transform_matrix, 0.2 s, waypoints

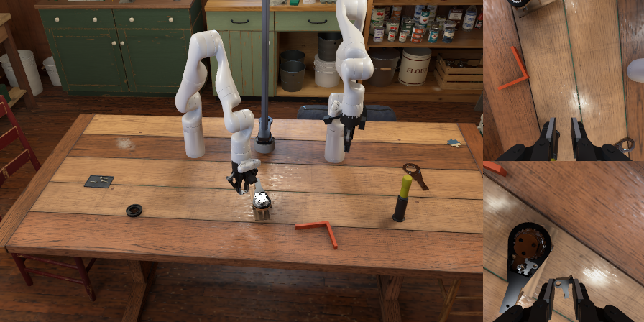R 455 -53 890, -1 0 -100, 57 -82 -1, 23. L 369 339 1050, 1 0 -100, -99 17 -1, 20. Camera 1814 136 2060, -79 -11 -60, -11 99 -4
right matrix: 0.819 0.574 -0.008 0.455 0.574 -0.819 0.001 -0.053 -0.006 -0.005 -1.000 0.890; gripper: 0.023
left matrix: -0.170 -0.985 0.005 0.369 -0.985 0.170 -0.003 0.339 0.003 -0.006 -1.000 1.050; gripper: 0.020

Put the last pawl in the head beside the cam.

right matrix: 0.934 0.356 -0.003 0.436 0.356 -0.934 -0.001 -0.010 -0.003 -0.001 -1.000 0.880; gripper: 0.014
left matrix: -0.170 -0.985 0.006 0.369 -0.985 0.170 -0.005 0.340 0.004 -0.007 -1.000 1.050
